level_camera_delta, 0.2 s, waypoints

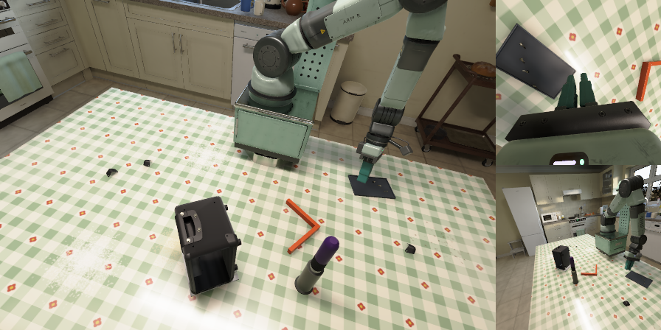R 440 574 558, -5 94 -34, -64 -29 -71, 11. Camera 651, 6 70 71, 100 -9 0

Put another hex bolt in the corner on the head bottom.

R548514504511477487500
